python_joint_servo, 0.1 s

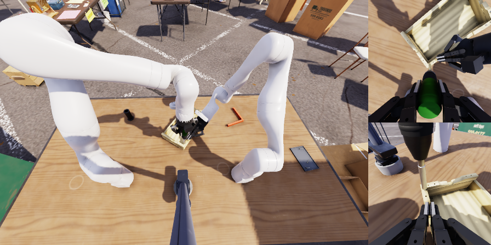R joints -1 50 -21 117 -42 49 -28, 283 -52 838, -51 60 -61, 76 65 0, 4. L joints 38 19 -33 103 12 61 -95, 236 -15 985, 0 0 -100, 34 -94 0, 32. Camera -90 -2 1573, 54 -2 -84, -3 -100 0
right.servo_j([-0.026, 0.877, -0.371, 2.039, -0.728, 0.850, -0.493])
right.gripper.move(0.004)
left.servo_j([0.661, 0.337, -0.573, 1.797, 0.205, 1.072, -1.652])
left.gripper.move(0.032)

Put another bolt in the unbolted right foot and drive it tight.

right.servo_j([-0.024, 0.881, -0.370, 2.041, -0.730, 0.839, -0.489])
right.gripper.move(0.005)
left.servo_j([0.663, 0.340, -0.571, 1.801, 0.207, 1.065, -1.654])
left.gripper.move(0.000)
